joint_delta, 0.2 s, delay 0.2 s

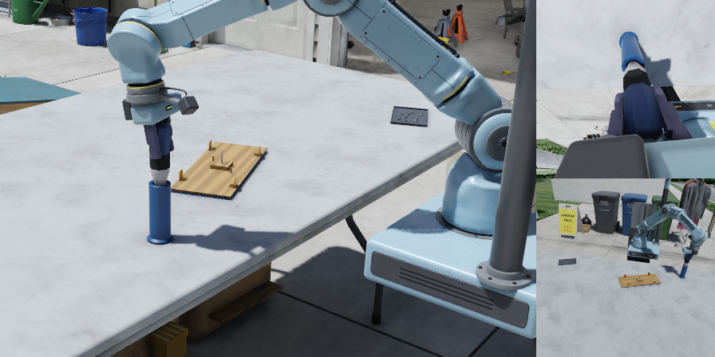R joints -41 46 1 69 -22 88 2, 495 411 177, -17 -4 -99, 22 -97 0, 33. Torso joints 459. Base. Camera -467 1405 680, 55 -75 -37, -80 -60 4

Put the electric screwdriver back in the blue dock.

R500509500505506483506467 B500500500
